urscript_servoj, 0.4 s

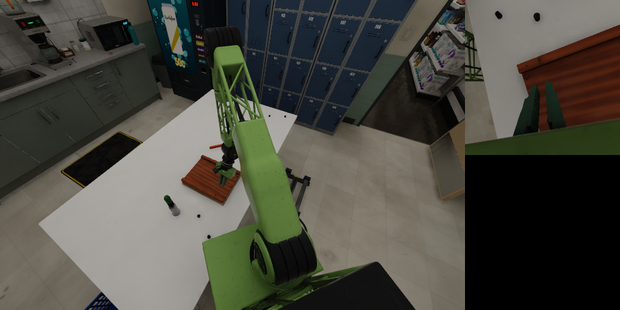R joints 2 58 139 85 20 144, 508 68 84, -30 36 -89, 80 60 -3, 13. Torso joints 807. Base. Head -19 50. Camera 12 171 964, 61 -21 -76, -33 -94 0
servoj([0.0372, 1.0168, 2.4245, 1.4777, 0.3516, 2.5102])
rq_move(223)
set_torso([0.807])
set_base([0.000, 0.000, 0.0000])
set_head([-0.3350, 0.8710])

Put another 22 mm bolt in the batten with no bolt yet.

servoj([0.0384, 1.0162, 2.4247, 1.4754, 0.3518, 2.5115])
set_base([0.068, -0.079, -0.0303])
set_head([-0.3327, 0.8723])
